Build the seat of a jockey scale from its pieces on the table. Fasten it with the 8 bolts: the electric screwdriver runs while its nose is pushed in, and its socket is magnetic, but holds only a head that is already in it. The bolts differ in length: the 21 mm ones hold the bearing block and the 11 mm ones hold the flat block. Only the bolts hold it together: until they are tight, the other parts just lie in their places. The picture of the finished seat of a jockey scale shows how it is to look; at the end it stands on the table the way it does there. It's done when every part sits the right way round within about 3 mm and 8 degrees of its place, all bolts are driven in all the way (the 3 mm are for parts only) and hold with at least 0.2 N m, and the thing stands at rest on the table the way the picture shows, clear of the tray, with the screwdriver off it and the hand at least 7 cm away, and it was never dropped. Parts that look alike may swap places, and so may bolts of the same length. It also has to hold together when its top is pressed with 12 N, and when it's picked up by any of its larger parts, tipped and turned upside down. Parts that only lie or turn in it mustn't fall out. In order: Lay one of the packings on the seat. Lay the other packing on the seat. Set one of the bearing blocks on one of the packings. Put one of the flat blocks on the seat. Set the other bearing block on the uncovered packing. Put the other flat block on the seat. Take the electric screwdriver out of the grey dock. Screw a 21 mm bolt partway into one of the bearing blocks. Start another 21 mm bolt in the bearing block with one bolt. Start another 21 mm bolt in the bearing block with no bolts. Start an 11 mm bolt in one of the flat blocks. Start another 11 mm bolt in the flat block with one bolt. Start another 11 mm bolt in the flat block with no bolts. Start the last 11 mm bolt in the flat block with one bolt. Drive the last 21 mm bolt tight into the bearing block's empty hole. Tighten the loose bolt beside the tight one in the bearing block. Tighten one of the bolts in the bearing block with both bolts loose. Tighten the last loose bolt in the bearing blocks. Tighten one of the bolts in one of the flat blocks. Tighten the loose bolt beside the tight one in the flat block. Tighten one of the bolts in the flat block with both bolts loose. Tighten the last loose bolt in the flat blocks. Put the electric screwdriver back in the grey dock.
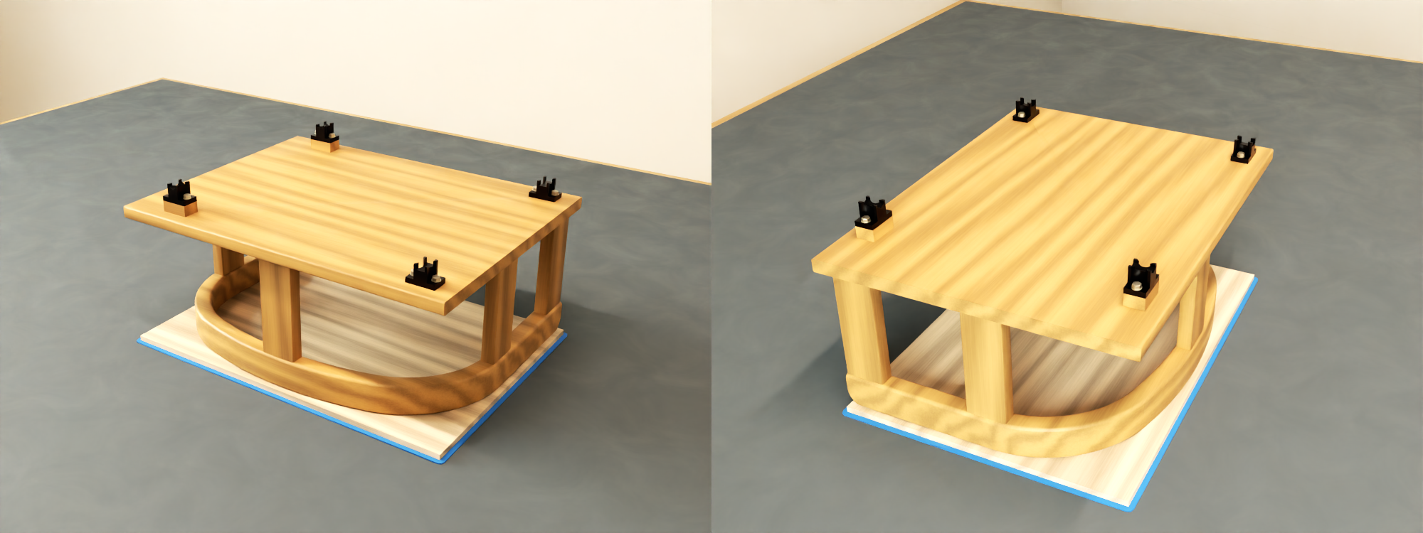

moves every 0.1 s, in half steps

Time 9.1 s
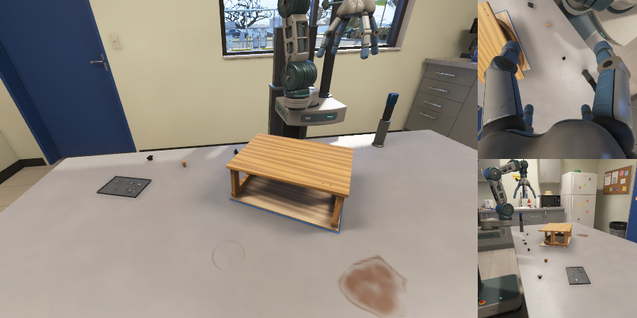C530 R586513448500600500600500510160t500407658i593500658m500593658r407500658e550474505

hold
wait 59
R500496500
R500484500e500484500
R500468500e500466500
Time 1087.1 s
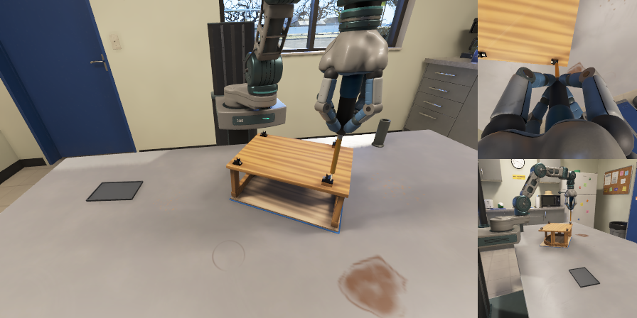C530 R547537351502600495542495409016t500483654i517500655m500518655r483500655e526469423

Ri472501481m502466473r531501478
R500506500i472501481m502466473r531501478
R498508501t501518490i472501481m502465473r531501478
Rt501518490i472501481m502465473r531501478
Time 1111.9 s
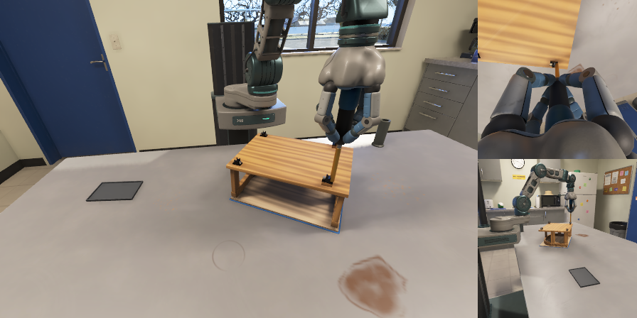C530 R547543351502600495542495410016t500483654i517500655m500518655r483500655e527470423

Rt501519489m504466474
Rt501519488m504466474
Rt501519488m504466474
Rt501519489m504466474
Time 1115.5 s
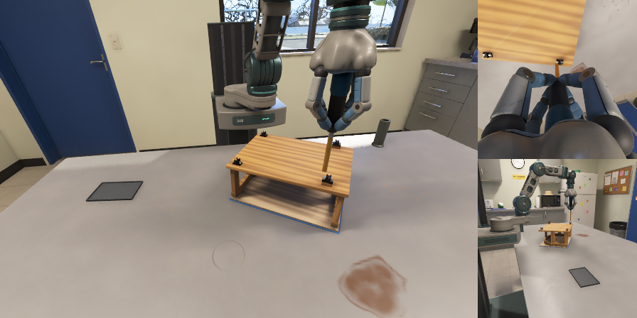C530 R543537353502600496541495409016t500483654i517500655m500518655r483500655e524467425

Rt501519488m504466474e505502505
Rt501519488i470500479m504466474
Rt501519488m504466474
Rt501519488m504466474
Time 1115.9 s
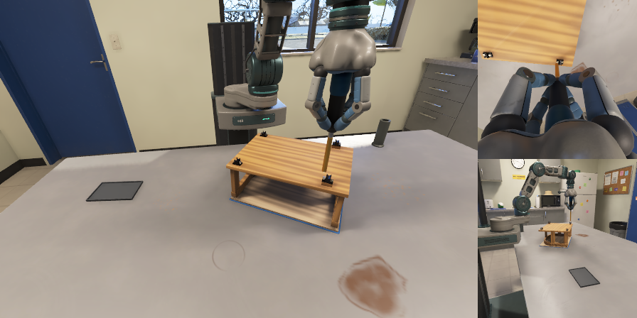C530 R543536353502600496541495409016t500483654i517500655m500518655r483500655e525468426

Rt501519488m504466474
Rt501519488m504466474
Rt501519488m504466474
Rt501519488m504466474
Rt501519488m504466474
Rt501519488m504466474
Rt501519488m504466474
Rt501519488m504466474
Rt501519488m504466474
Rt501519488m504466474
Rt501519488m504466474
Rt501519488m504466474
Rt501519488m504466474
Rt501519488m504466474
Rt501519488m504466474
Rt501519488m504466474
Rt501519488m504466474
Rt501519488m504466474
Rt501519488m504466474
Rt501519488m504466474
Rt501519488m504466474
R501502502t501519488m504466474
R501506502t501519488m504466474
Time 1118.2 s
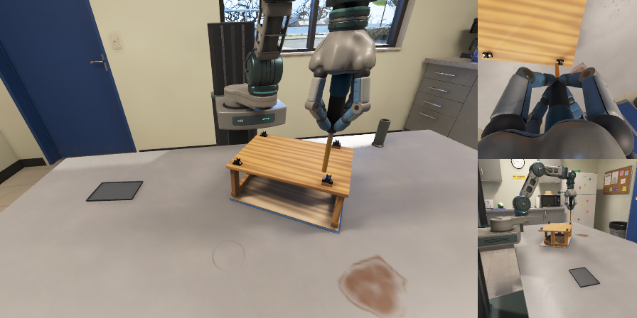C530 R543537353502600496541495409016t500483654i517500655m500518655r483500655e525468426

R501508502t501519488m504466474
R500510500t501519488m504466474
R502508499t501519488m504466474
R502506499t501519488m504466474
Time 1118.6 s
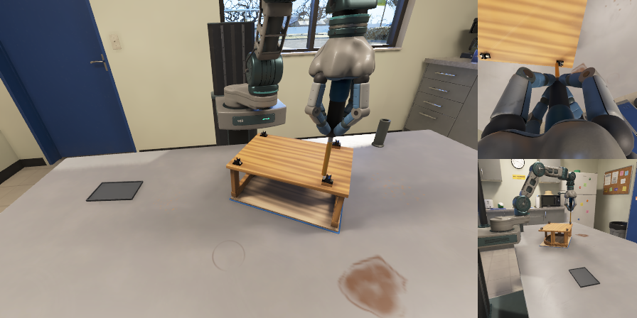C530 R543539353502600496541495409016t500483654i517500655m500518655r483500655e525468426

R502504499t501519488m504466474
R502500499t501519488m504466474
Rt501519488m504466474
R500498500t501519488m504466474
Rt501519488m504466474
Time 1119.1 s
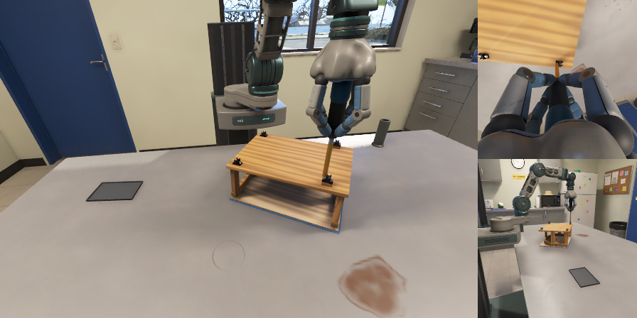C530 R543540353502600496541495409016t500483654i517500655m500518655r483500655e525468425

Rt501519488m504466474
Rt501519488m504466474
Rt501519488m504466474
R500500500t501519488m504466474
R500504500t501519488m504466474
R501504502t501519488m504466474
R500504500t501519488m504467474
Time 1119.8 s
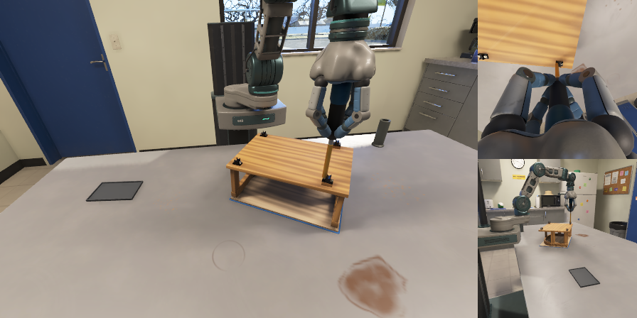C530 R543541353502600496541495409016t500483654i517500655m500518655r483500655e525468425

R500506500t501519488m504467474
R500508500t501519488m504467474
R500510500t501519488m504467474
R500512500t501519488m504467474
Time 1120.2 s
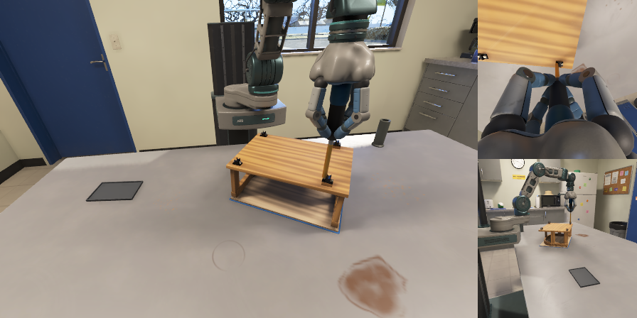C530 R543541353502600495541495409016t500483654i517500655m500517655r483500655e525468425

Rt501519488m504467474
Rt501519488m504467474
Rt501519488m504467474
Rt501519488m504467474
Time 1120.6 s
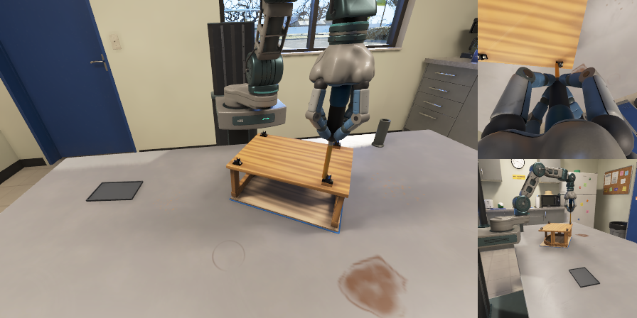C530 R543542353502600495541495409016t500482654i517500655m500517655r483500655e526468425

Rt501519488m504467474
Rt501519488m504467474
Rt501519488m504467474
Rt501519488m504467474
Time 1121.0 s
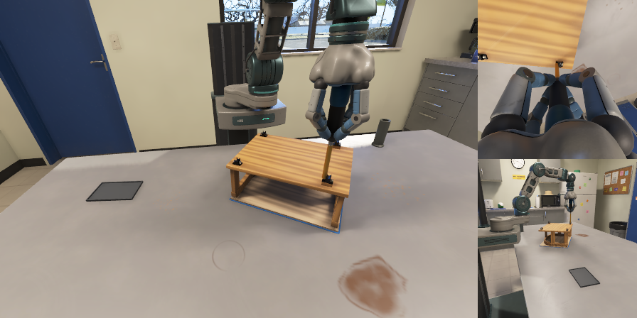C530 R544542353502600495541495409016t500482654i517500655m500517655r483500655e526468425

Rt501519488m504467474
R500508500t501519488m504467474
Rt501519488m504467474
R500508500t501519488m504467474
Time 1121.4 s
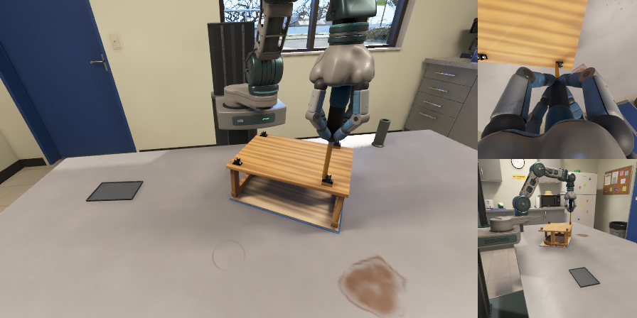C530 R544542353502600495541495409016t500482654i517500655m500517655r483500655e526468425

Rt501519488m504467474
Rt501519488m504467474
Rt501519488m504467474
R500508500500502500500t501519488m504467474
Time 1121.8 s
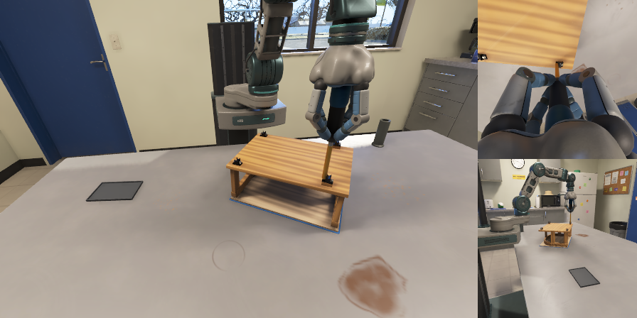C530 R544542353502600495541495409016t500482654i517500655m500517655r483500655e526468425

Rt501519488m504467474
Rt501519489m504467475
Rt501519489m504467475
Rt501519489m504467475
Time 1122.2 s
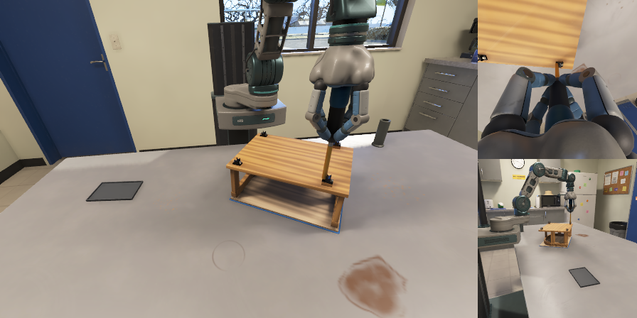C530 R544542353502600495541495409016t500482654i517500655m500517655r483500655e526468425

Rt501519488m504467474
Rt501519488m504467474
R499508498t501519489m504467475
Rt501519489m504467475
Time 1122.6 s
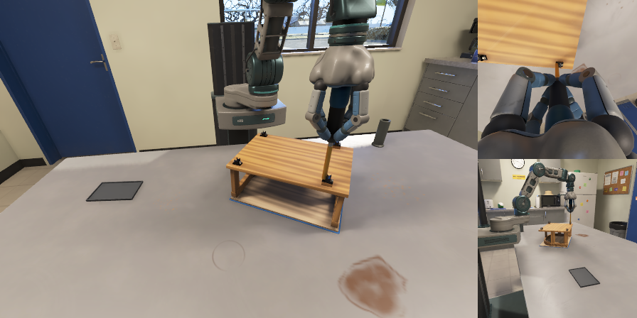C530 R544542353501600495541495409016t500482654i517500655m500517655r483500655e526468425

Rt501519488m504467475
Rt501519488m504467475
R500508500499502498500t501519488m504467475
Rt501519489m504467475
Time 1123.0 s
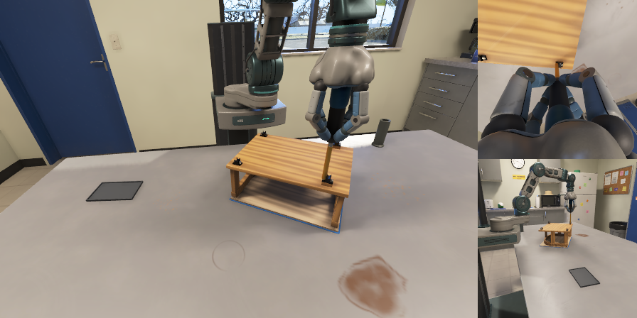C530 R544543353502600495540495409016t500482654i517500655m500517655r483500655e526468425

Rt501519489m504467475
R501506498t501519488m504467475
Rt501519488m504467475
Rt501519488m504467475
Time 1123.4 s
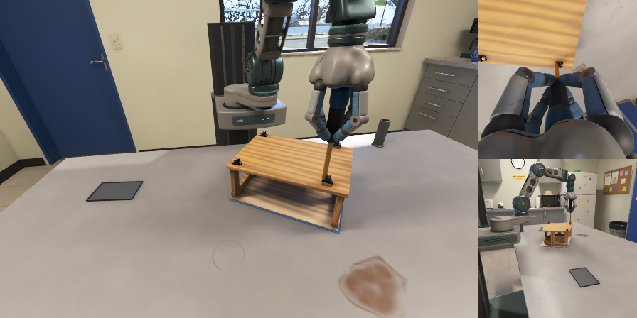C530 R544542353502600495540495408016t500482654i517500655m500517655r483500655e526468425

Rt501519488m504467475
R499506498500502500500t501519488m504467475
Rt501519489m504467475
R500498500500500500500t501519489m504467475
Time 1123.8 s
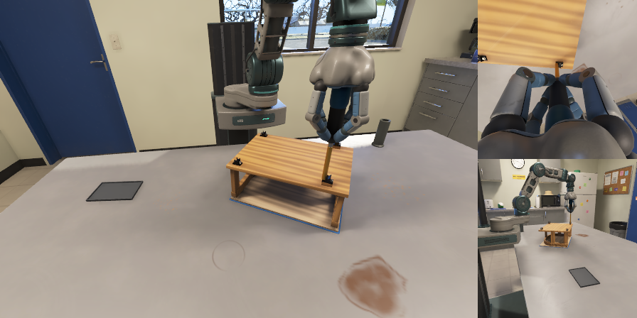C530 R544543352501600495540495408016t500482654i517500655m500517655r483500655e526468425

Rt501519489m504467475
Rt501519488m504467475
Rt501519488m504467475
Rt501519488m504467475
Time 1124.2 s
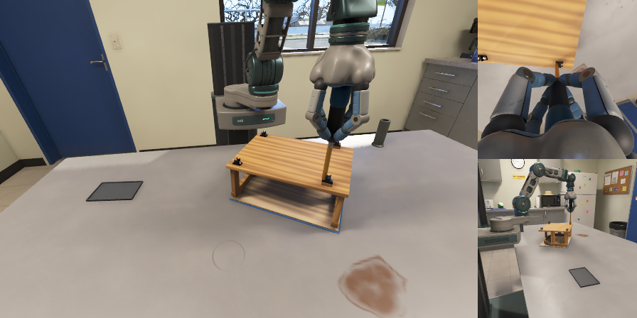C530 R544542353501600495540495408016t500482654i517500655m500517655r483500655e526468425

Rt501519489m504467475r529499480
Rt501519489i470499479m504467475r529499480
R500498500t501519489i470499479m504467475r529499480
R500490500t501519489i470499479m504467475r529499480
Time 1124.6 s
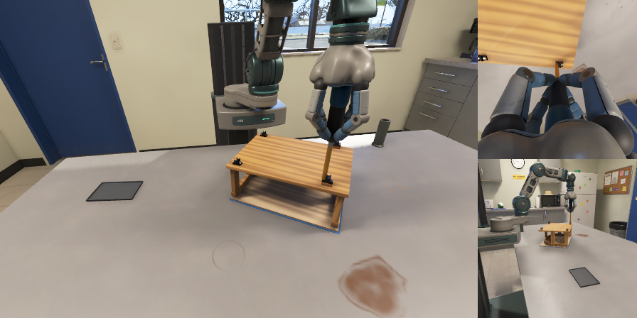C530 R544542353501600495540495408016t500482654i517500655m500517655r483500655e526468425

R498480501t501519488i470499479m504467475r529499480
R497472503t501520488i470499479m504467475r529499480
R499476502t501520488i470499479m504467475r529499480
R500486500t501519489i470499479m504467475r529499480
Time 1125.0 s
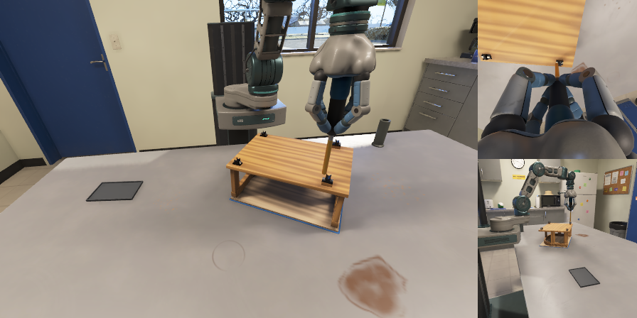C530 R543538353502600495540495408016t500482654i517500655m500517655r483500655e525468426

Rt501519489i470499479m504467475r529499480
R500496500t501519488m504467475r529499480
Rt501520488m504467475r529499480
Rt501520488m504467475r529499480
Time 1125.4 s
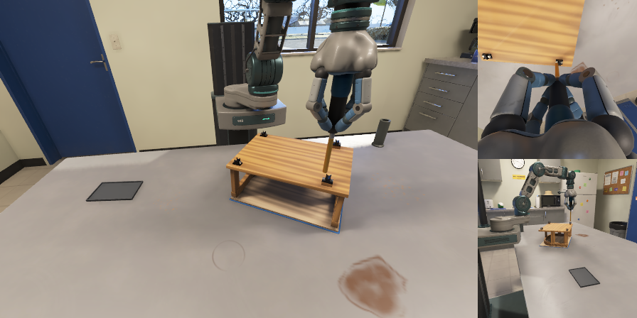C530 R543537353502600495540495408016t500482654i517500655m500517655r483500655e525468426

Rt501520488m504467475r529499480
Rt501519488m504467475r529499480
Rt501519488m504467475r529499480
Rt501520488i470499478m504467475r529499480
Rt501520488i470499478m504467475r529499480
Rt501519488i470499478m504467475r529499480
Rt501519488m504467475r529499480
Rt501519488m504467475r529499480
Rt501520488m504467475r529499480
Rt501520488i470499478m504467475r529499480
Rt501519488i470499478m504467475r529499480
Rt501519488i470499478m504467475r529499480
Rt501519488i470499478m504467475r529499480
Rt501520488i470499478m504467475r529499480
Rt501520488i470499478m504467475r529499480
Rt501519488i470499478m504467475r529499480
Rt501519488i470499478m504467475r529499480
Rt501519488i470499478m504467475r529499480
Rt501520488i470499478m504467475r529499480
Rt501520488i470499478m504467475r529499480
Rt501520488i470499478m504467475r529499480
Rt501519488i469499478m504467475r529499480
Rt501519488i469499478m504467475r529499480
Rt501519488i470499478m504467475r529499480
Rt501520488i470499478m504467475r529499480
Rt501520488i470499478m504467475r529499480
Rt501520488i469499478m504467475r529499480
Rt501519488i469499478m504467475r529499480
Rt501519488i469499478m504467475r529499480
Rt501520488i469499478m504467475r529499480
Rt501520488i469499478m504467475r529499480
Rt501520488i469499478m504467475r529499480
Rt501519488i469499478m504467475r529499480
Rt501519488i469499478m504467475r529499480
Rt501520488i469499478m504467475r529499480
R501494502t501520489i469499479m504467476r529499480
R501490502t501520489i469499479m504467476r529499480
R504480507500498500500t501520488i469499478m504467475r529499480
R509468518t501520488i469499478m504467475r529499480
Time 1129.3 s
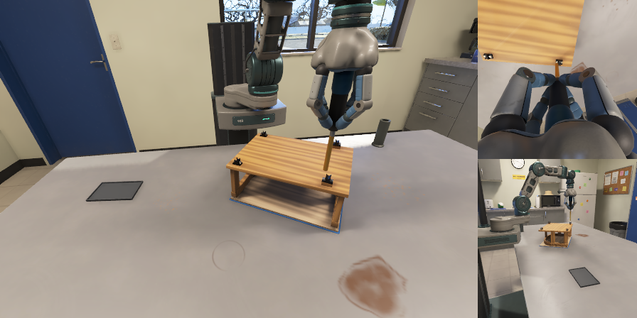C530 R544535353502600496540495409016t500482654i517500655m500518655r483500655e525467426

R527468545500496500500t501520488i469499478m504467475r529499480
R544478571500492500500t501520488i469499478m504467475r529499480
R553486587500490500500t501520488i469499478m504467475r529499480
R555490595500490500500t501520488i469499478m504467475r529499480
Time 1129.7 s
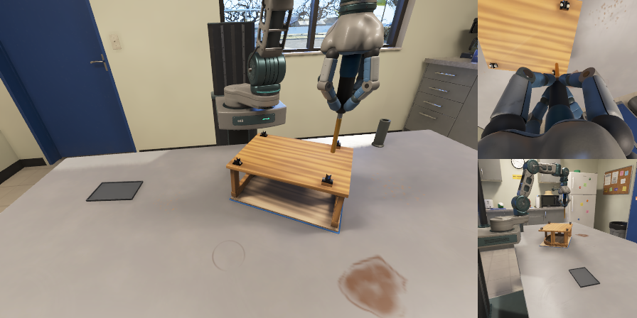C530 R552530367502600495545495411016t500482654i517500655m500518655r483500655e528463438

R555494595500490500500t501520488i469499478m504467475r529499480
R554498593502490501500t501520488i469499478m504467475r529499480
R546502579502490501500t501520488i469499478m504467475r529499480
R537504560502492499500t501520488i469499478m504467475r529499480
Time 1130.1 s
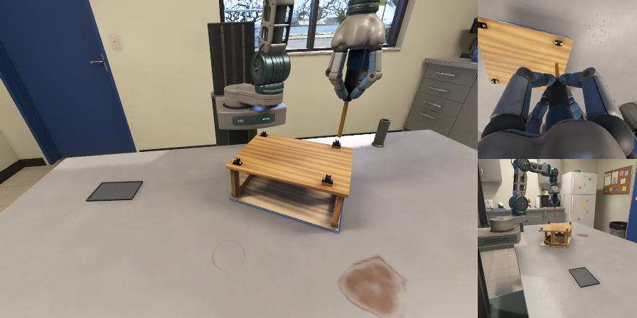C530 R564530386502600495552495415016t500482654i517500655m500518655r483500655e530460453

R523506537t501520488i469499478m504467475r529499480
R511506516t501520488i469499478m504467475r529499480
Rt501520488i469499478m504467475r529499480
Rt501520488i469499478m504467475r529499480
